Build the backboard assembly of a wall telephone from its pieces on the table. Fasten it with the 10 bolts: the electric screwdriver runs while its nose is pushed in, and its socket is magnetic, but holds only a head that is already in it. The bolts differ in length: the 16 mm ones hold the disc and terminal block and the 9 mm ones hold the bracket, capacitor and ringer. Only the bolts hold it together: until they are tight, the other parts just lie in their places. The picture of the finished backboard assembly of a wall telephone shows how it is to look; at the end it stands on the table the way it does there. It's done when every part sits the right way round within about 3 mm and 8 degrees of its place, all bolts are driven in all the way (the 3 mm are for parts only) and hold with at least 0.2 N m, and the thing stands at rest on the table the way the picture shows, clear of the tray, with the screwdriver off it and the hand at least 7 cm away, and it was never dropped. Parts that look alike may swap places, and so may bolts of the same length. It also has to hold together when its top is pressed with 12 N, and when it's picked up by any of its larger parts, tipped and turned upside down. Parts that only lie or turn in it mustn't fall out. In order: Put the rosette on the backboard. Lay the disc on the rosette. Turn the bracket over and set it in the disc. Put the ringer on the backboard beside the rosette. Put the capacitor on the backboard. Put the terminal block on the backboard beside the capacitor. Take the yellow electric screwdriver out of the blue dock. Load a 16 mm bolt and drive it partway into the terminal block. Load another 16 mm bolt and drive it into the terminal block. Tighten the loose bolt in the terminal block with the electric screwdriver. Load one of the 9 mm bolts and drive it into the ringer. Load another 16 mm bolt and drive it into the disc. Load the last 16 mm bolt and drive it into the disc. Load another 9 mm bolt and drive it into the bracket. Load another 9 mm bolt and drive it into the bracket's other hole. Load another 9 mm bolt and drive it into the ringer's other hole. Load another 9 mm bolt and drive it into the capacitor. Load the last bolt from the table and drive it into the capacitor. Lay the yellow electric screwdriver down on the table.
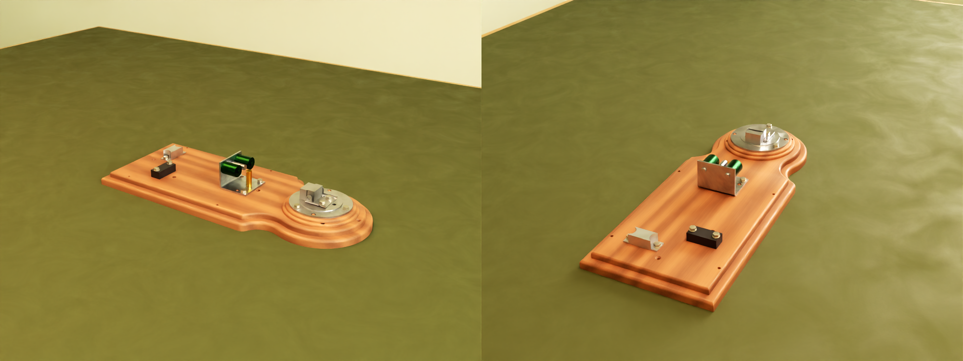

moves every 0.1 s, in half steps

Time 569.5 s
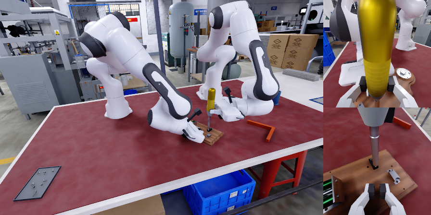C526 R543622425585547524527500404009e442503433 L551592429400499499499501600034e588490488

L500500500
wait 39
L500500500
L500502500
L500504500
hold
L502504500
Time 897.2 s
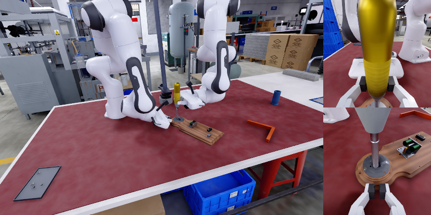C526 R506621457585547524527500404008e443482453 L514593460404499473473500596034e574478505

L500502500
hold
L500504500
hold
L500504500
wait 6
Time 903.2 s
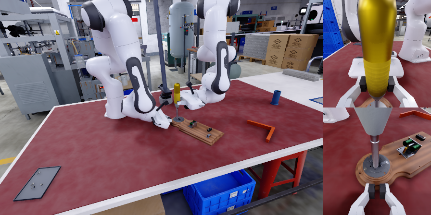C526 R506621457585547524527500404008e443482453 L514594460404499473473500596034e574478504

hold
hold
hold
hold
hold
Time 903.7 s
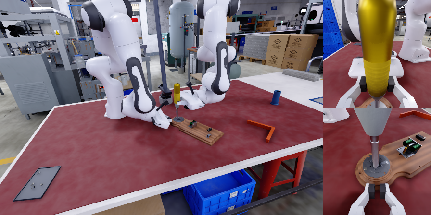C526 R506621457585547524527500404008e443482453 L514594460404499473473500596034e574479504

hold
hold
hold
hold
hold
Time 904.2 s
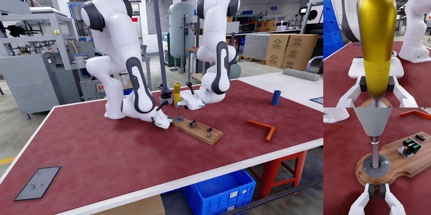C526 R506621457585547524527500404008e443482453 L514594460404499473473500596034e574479504

L500504500
hold
hold
hold
hold
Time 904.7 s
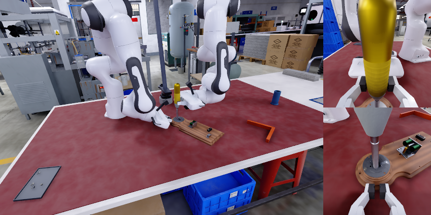C526 R506621457585547524527500404008e443482453 L514594460404499473473500596034e574479504

hold
hold
hold
hold
hold
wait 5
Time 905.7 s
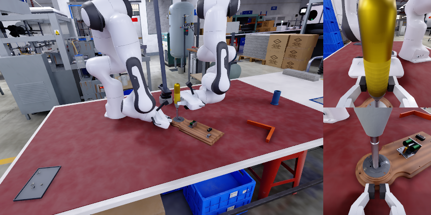C526 R506621457585547524527500404008e443482453 L514594460404499473473500596034e574479504

hold
hold
hold
hold
hold
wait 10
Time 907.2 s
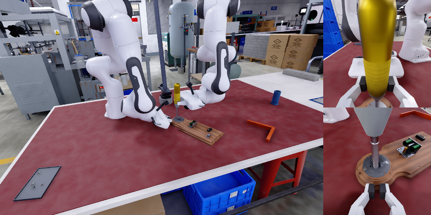C526 R506621457585547524527500404008e443482453 L514594460404499473473500596034e574479504

hold
hold
hold
hold
hold
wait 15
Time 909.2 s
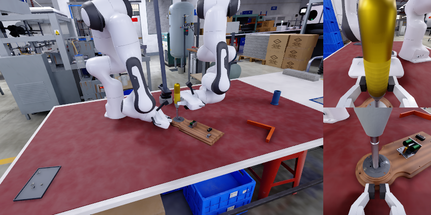C526 R506621457585547524527500404008e443482453 L514594460404499473473500596034e574479504

hold
hold
R506500494498496502500
R513498487498492504500 L500504500
R523498479498488504500
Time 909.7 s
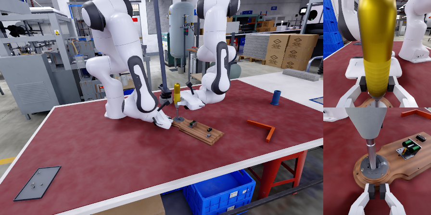C526 R507621456584548526530500404008e443482454 L514594460404499473473500596034e574479504

R530500470496484506500
R536502462494480508500 L500506500
R540500458495480510500
R538500460497482510500
R534500466496484508500
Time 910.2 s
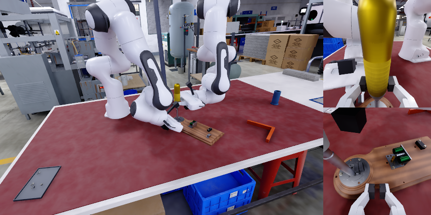C526 R517621445573555539547500412008e446484453 L514594460404499473473500596034e574479504

R523502475496488504500
R515504487498492502500
R506506494498498502500
R504506498
R500504500 L500506500
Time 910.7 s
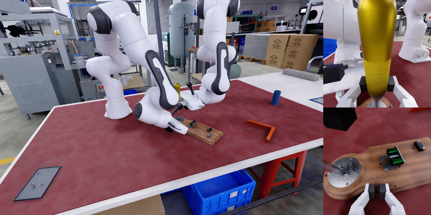C526 R520623443570558542551500414008e448486451 L514594460404499473473500596034e574479504

hold
R500502500
hold
hold
hold
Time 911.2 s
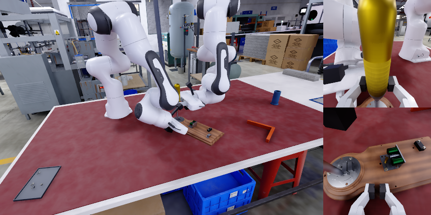C526 R520623443570558542551500414008e449487451 L514595460404499473473500596034e574479503

R500502500
L500506500
R500502500
R500502500
hold
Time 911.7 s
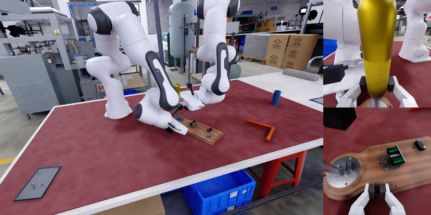C526 R520623443571557542551500414008e449487451 L514595460404499473473500596034e574479503

hold
hold
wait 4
L500506502
hold
hold
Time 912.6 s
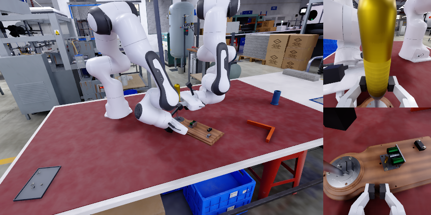C526 R520623443571557542551500414008e449487451 L514595460404499473473500596034e574479503

hold
hold
hold
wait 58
L500504500
L500502500
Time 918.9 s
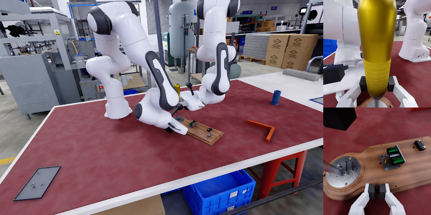C526 R520623443571557542551500414008e449487451 L514595460404499473473500596034e574479503

L500500500
L502494500
L502490500
L500488500
R498502500 L500484500
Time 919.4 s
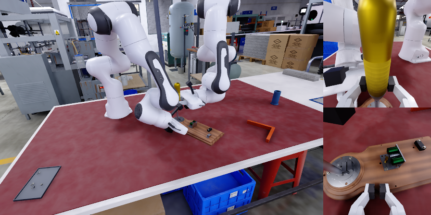C526 R520623443571557542551500414008e449487451 L514593460404499473473500596034e575478505

R494496496 L500486500
R488490493 L498492500
R473482484500502504500 L498494500
R457480476502504508500
R438482462503506512500
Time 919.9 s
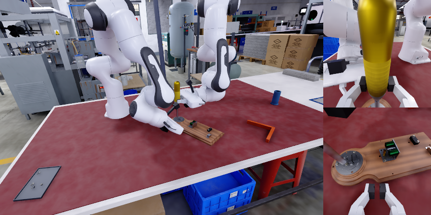C526 R513620439569560541549503413008e445483453 L514591460404499473473500596034e575477507

R421492452503508518500
R413498447503510522500
R411504447503512522500
R411504447501512522500
R411504451501512522500
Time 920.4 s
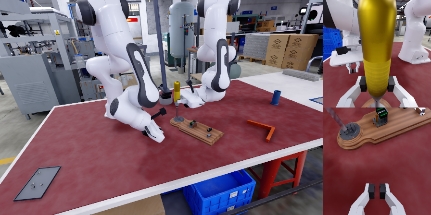C526 R489619425561571536538513409008e438479455 L514591460404499473473500596034e575477507

R409502449501512522500
R407502447501514522500
R407500445501514522500
R405502443499516524500
R405504445499516522500
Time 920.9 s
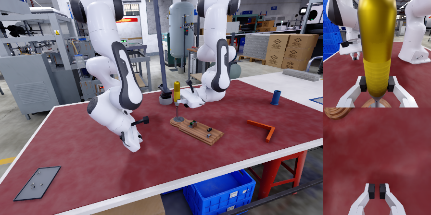C526 R464620411549582529522520405008e432477456 L514591460404499473473500596034e575477507

R411506451499514520500
R409508453499514520500
R407506451497516522500
R405504445497518522500
R409504443497516520500
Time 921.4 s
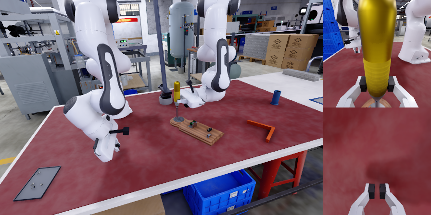C526 R440621397537590522504522403008e428478453 L514591460404499473473500596034e575477507

R409504445497516520500
R411500445497516520500
R407500445495518520500
R401502448495518518500
R401504450495518518500
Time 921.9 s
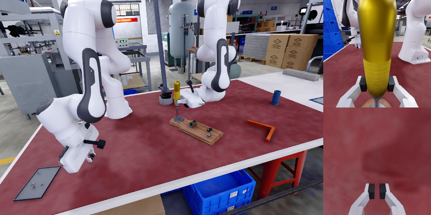C526 R415622383524596514485518403008e425482448 L514591460404499473473500596034e575477507

R403504450493518520500
R411504449493518518500
R413502451493516516500
R413500449493518516500
R409500449491518519500
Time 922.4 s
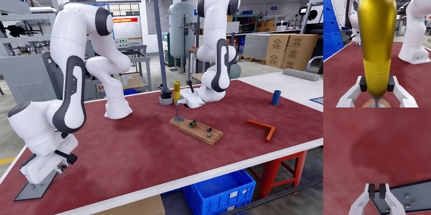C526 R393622371512599507469511406008e422488441 L514591460404499473473500596034e575477507

R411502451491518517500
R419504455491516515500
R438506464493512512500
R461506476496508508500
R481506489498504504500
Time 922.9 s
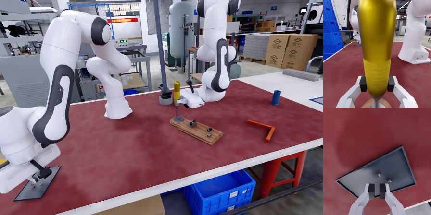C526 R374623361500600501456501410008e420495434 L514591460404499473473500596034e575477507

R496504494
hold
hold
R500500500
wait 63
R500500500500496500500
R500500500500492500497
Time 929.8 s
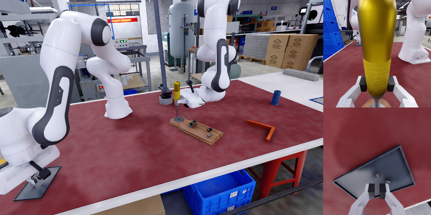C526 R374624360500600500456500410008e420496434 L514591460404499473473500596034e575477507

R500500498500488500500
R500498498500486500500
R498498500500486500500
R498498500500488500500
hold
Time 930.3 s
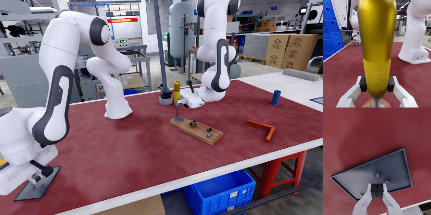C526 R373623360500600500467500406001e419495434 L514591460404499473473500596034e575477507

hold
hold
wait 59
R500504500
R500508500
R500512500
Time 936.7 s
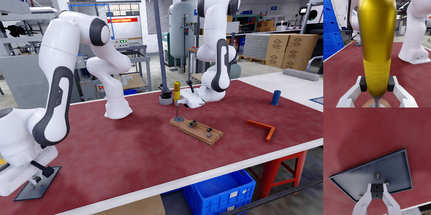C526 R373624360500600500468500405001e419496434 L514591460404499473473500596034e575477507

R500514500
R500512500
R500510500
R502506498
hold
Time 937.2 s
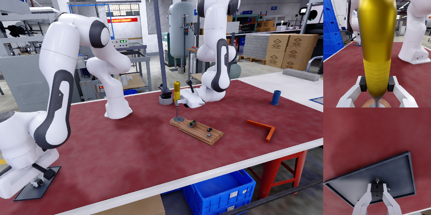C526 R374627360500600500468500405001e419498432 L514591460404499473473500596034e575477507

R504500498
R508500498
R512500497
R512502497
R512502497
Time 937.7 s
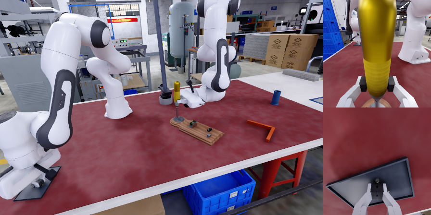C526 R376627359500600500468500405001e420498432 L514591460404499473473500596034e575477507

R514502495
R512500495
R506498498500498500508
R500494500
R498486500
